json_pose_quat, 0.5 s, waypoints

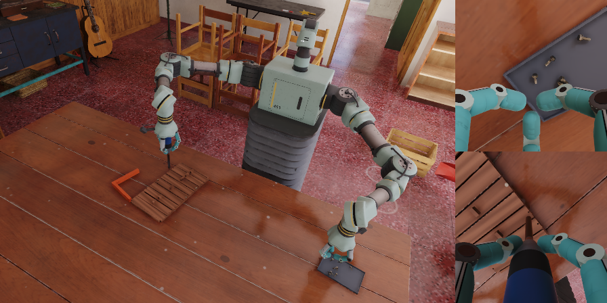R 475 -389 150, -3 -1 -100, -97 -26 3, 21, tips 0 -19 146, 15 8 146, -19 8 146. L 548 373 39, 1 -3 -100, 20 98 -3, 14, tips 0 15 133, 13 -7 132, -13 -7 132. Base. Camera 1290 244 997, -71 -30 -64, -45 89 8
{"right": {"position": [0.475, -0.389, 0.150], "rotation": [0.014, 0.793, -0.608, -0.007], "gripper": 0.021, "thumb": [0.000, -0.019, 0.146], "index": [0.015, 0.008, 0.146], "middle": [-0.019, 0.008, 0.146]}, "left": {"position": [0.548, 0.373, 0.039], "rotation": [0.006, 0.102, 0.995, -0.015], "gripper": 0.014, "thumb": [0.000, 0.015, 0.133], "index": [0.013, -0.007, 0.132], "middle": [-0.013, -0.007, 0.132]}, "base": [0.000, 0.000, 0.000]}

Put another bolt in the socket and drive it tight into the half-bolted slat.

{"right": {"position": [0.475, -0.390, 0.144], "rotation": [0.013, 0.796, -0.606, -0.006], "gripper": 0.007, "thumb": [-0.002, 0.003, 0.134], "index": [-0.004, -0.004, 0.133], "middle": [0.010, -0.011, 0.125]}, "left": {"position": [0.549, 0.380, 0.031], "rotation": [0.004, 0.054, 0.999, -0.001]}}
